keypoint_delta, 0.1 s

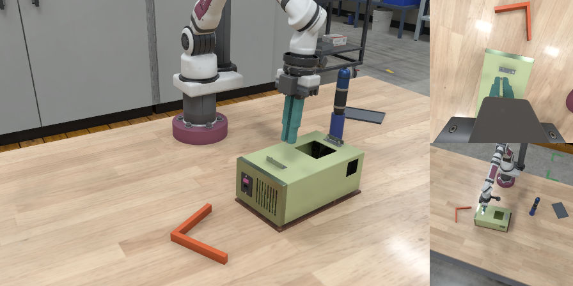R 155 400 849, -8 99 -7, -68 0 74, 6. Camera 583, 0 44 90, 100 0 0

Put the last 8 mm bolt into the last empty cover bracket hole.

R497524495490500502499500493
